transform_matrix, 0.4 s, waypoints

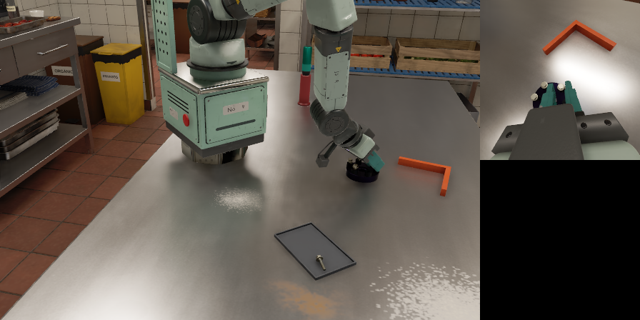R 265 -367 807, 71 -8 -70, -11 -99 0, 21. Camera -540 -1012 1318, 47 76 -46, 85 -53 0
matrix: 0.698 -0.106 0.709 0.265 -0.073 -0.994 -0.076 -0.367 0.713 0.002 -0.701 0.807; gripper: 0.021

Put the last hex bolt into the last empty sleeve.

matrix: 0.714 -0.132 0.688 0.258 -0.096 -0.991 -0.091 -0.371 0.694 -0.001 -0.720 0.848
